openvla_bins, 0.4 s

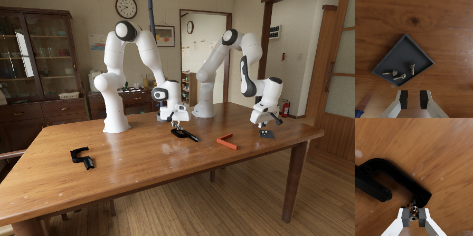R -10 44 1207, 6 95 30, -93 -5 36, 14. L 517 44 1129, -5 89 45, -89 16 -42, 19. Camera 1218, -3 -95 -30

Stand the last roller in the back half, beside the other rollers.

128 130 129 128 128 128 40 128 128 128 128 128 128 59
